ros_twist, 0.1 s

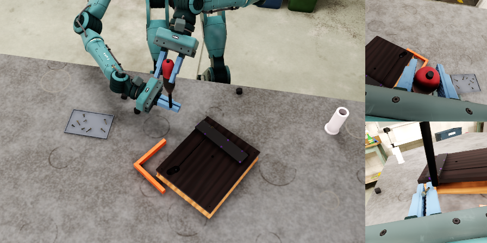R 632 -102 843, 49 86 -12, 87 -50 0, 4. L 664 -134 1042, 70 -40 -59, -49 -87 0, 34. Base. Camera 1319 -153 1830, -54 6 -84, 10 100 0

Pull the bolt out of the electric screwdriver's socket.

right_twist: {linear: {x: 0.000, y: 0.000, z: 0.000}, angular: {x: 0.00, y: 0.00, z: 0.00}}
right_gripper: {position: 0.007}
left_twist: {linear: {x: -0.005, y: -0.007, z: -0.013}, angular: {x: 0.00, y: 0.00, z: 0.00}}
left_gripper: {position: 0.010}
cmd_vel: {linear: {x: 0.000, y: 0.000}, angular: {z: 0.00}}
